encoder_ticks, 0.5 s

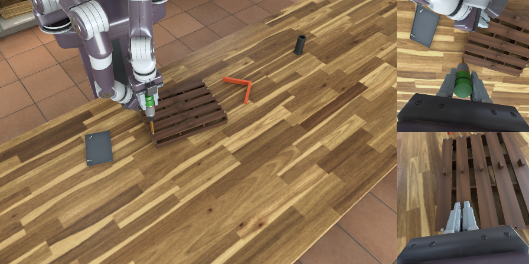R joints -11 55 43 94 113 46 -17, 315 8 61, 0 67 -74, 100 0 0, 8. L joints -30 44 15 79 2 44 28, 462 -46 228, -4 -1 -100, 0 100 -1, 33. Torso joints 801. Base. Camera 1205 -315 1022, -54 34 -77, 52 85 1
1926,2670,2541,3122,3338,2568,1851,8,1710,2548,2221,2946,2069,2546,2367,33,801,0,0,2048

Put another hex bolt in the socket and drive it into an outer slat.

1922,2674,2541,3118,3340,2568,1851,9,1713,2559,2230,2946,2070,2525,2363,0,801,0,0,2048
